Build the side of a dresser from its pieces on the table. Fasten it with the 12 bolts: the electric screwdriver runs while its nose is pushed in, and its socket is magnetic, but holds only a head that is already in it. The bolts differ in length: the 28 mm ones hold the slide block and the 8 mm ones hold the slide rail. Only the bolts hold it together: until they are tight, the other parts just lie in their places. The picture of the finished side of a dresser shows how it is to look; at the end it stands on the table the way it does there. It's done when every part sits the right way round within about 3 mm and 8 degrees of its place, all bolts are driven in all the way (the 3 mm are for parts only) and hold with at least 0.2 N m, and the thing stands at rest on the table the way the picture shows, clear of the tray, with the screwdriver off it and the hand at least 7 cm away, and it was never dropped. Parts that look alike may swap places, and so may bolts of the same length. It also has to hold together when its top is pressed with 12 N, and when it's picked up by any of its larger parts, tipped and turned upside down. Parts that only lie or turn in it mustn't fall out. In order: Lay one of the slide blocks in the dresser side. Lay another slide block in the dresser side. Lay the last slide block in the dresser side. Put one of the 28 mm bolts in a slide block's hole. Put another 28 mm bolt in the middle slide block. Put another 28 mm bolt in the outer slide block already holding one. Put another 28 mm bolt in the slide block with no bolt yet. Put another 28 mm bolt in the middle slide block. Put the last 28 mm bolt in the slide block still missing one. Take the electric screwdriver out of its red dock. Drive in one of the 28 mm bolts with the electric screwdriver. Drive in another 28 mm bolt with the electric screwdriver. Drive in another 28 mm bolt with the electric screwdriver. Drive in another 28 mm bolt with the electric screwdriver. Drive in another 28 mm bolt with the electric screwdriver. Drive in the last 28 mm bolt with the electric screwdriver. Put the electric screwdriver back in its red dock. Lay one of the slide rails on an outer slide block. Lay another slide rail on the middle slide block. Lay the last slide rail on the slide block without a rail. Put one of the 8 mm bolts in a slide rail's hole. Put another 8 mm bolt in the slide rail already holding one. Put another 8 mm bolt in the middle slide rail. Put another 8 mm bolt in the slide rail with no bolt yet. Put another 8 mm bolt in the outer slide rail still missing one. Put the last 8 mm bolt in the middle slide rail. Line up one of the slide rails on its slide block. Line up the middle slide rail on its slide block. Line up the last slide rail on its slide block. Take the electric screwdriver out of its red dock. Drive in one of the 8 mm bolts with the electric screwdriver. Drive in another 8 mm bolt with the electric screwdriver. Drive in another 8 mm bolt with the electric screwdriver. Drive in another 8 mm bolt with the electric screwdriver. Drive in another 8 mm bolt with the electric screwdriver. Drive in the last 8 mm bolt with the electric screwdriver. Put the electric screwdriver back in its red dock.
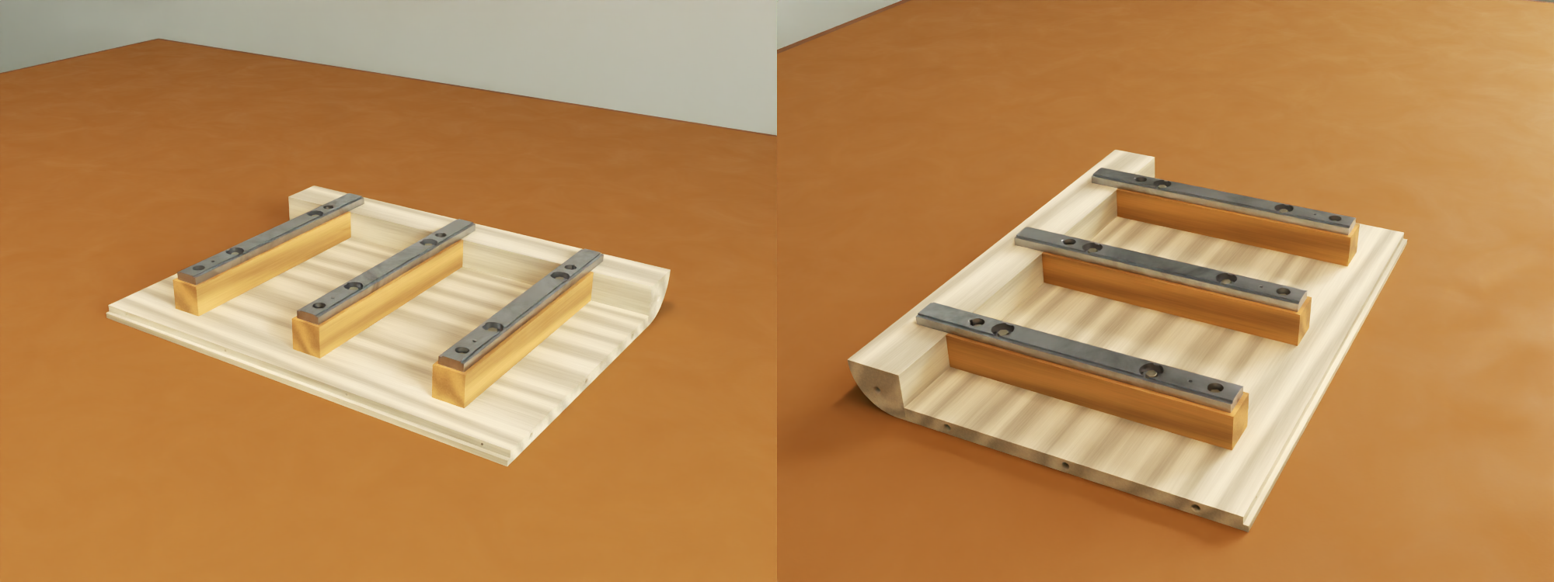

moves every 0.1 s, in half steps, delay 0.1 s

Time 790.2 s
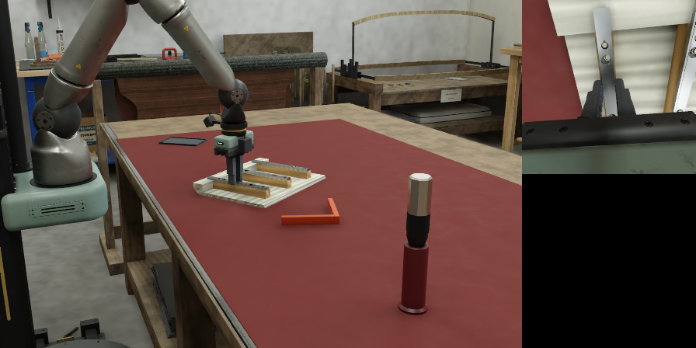C516 R482614633499600503555498583016e427488616

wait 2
R500500500500500500495
R500498500
hold
R500496500
R500494500
hold
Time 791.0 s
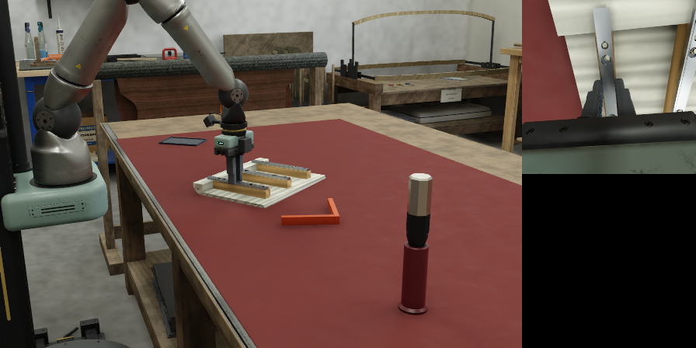C516 R482614633499600503555498583016e426487616

R500496500
hold
hold
hold
hold
R500502500
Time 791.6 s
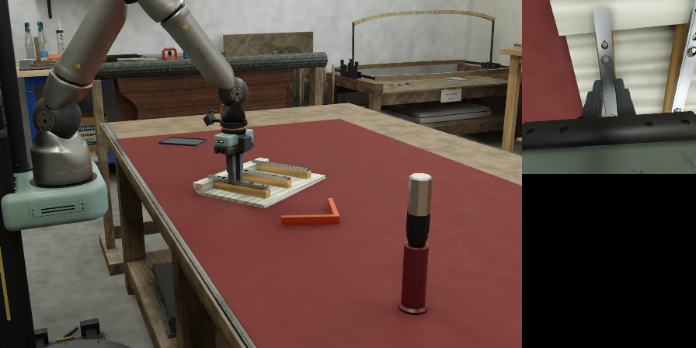C516 R482613633499600503555498583016e426487616

hold
R500502500
hold
hold
R500500500
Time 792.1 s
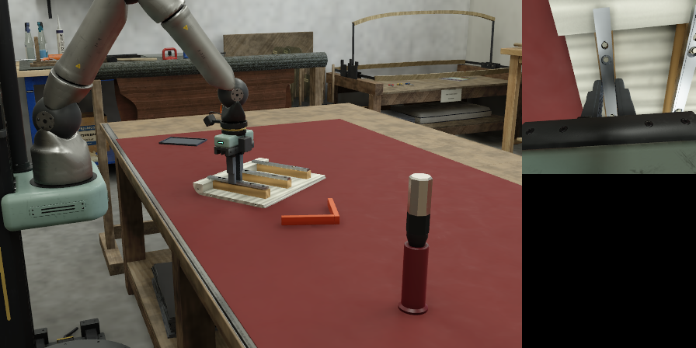C516 R482614633499600503555498583016e426488616

R500502500
hold
hold
R500500500
hold
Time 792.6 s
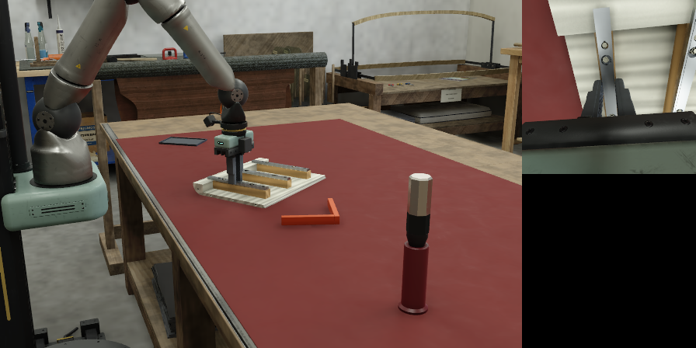C516 R482614633499600503555498583016e427488616

R500502500
hold
hold
R500502500
hold
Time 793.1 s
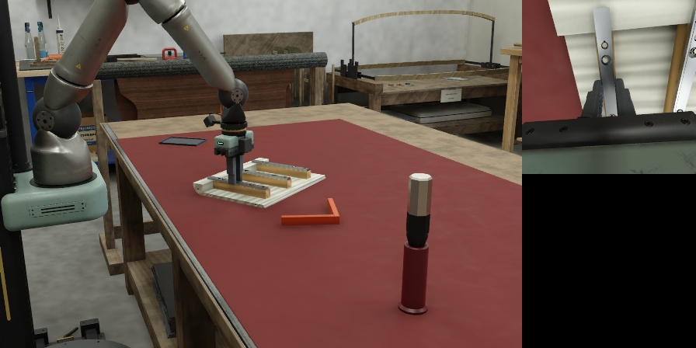C516 R482614633499600503555498583016e427488616

hold
hold
hold
hold
hold
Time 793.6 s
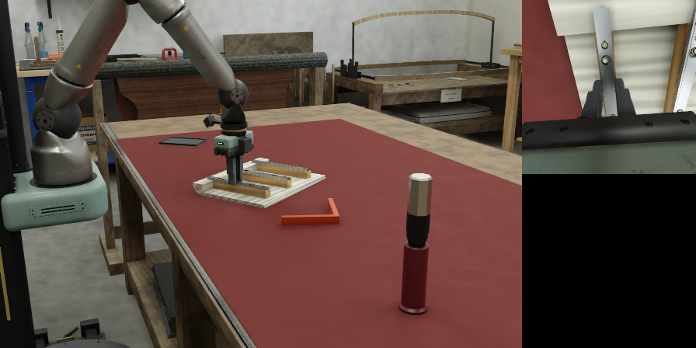C516 R482614633499600503555498583016e427488616

hold
hold
hold
hold
hold
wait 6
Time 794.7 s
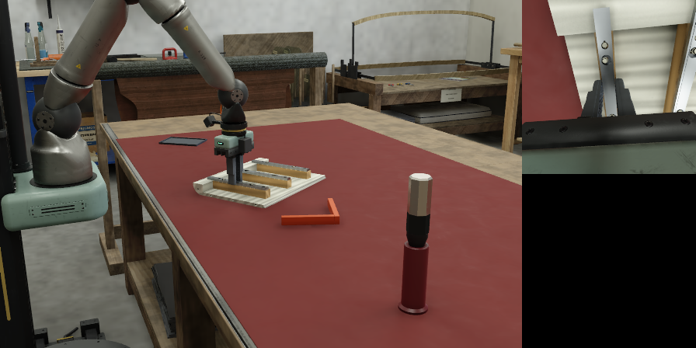C516 R482614633499600503555498583016e427488616

hold
hold
hold
hold
hold
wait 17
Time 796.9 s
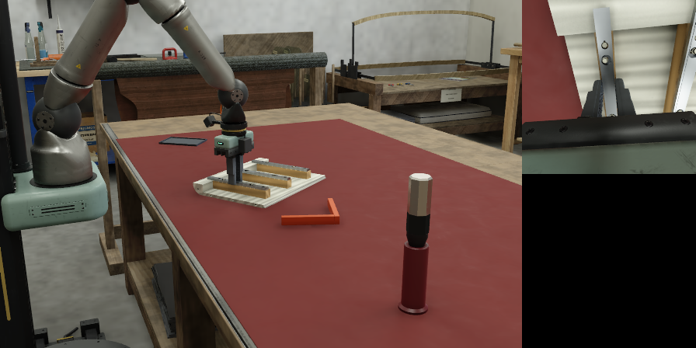C516 R482614633499600503555498583016e427488616

hold
hold
hold
hold
hold
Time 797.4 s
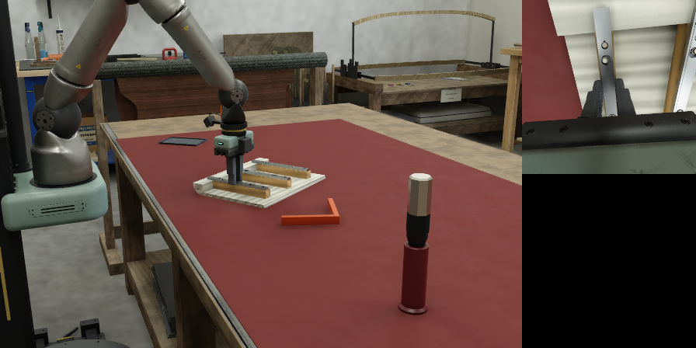C516 R482614633499600503555498583016e427488616

hold
hold
hold
hold
hold
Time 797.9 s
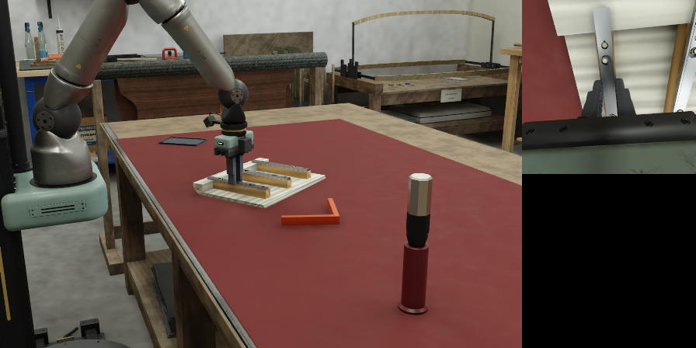C516 R482614633499600503555498583016e427488616

hold
hold
hold
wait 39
R500502500500500500515
R500502500500500500512
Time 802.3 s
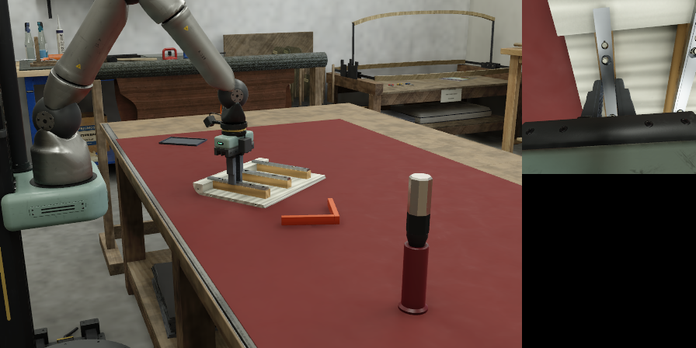C516 R482615633499600503555498583031e427488616

hold
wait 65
R500498500
R500494500
R500482500
R500470500
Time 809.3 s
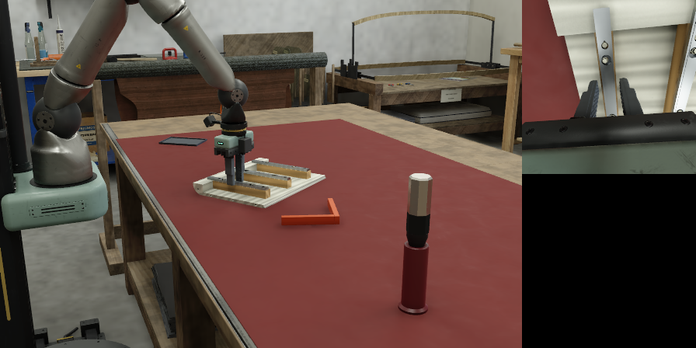C516 R482614633499600503555498583028e426487616

R501454498
R503438499500500500528
R506422499
R508414498
R509410497
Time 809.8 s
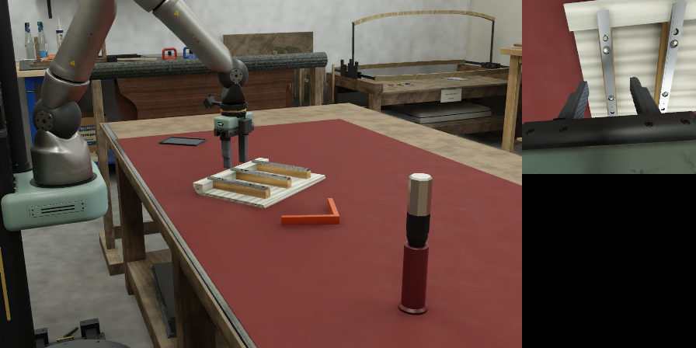C516 R483597632500600503555498583056e415481617

R509412497
R508426498
R506446499
R504466498
R504482498
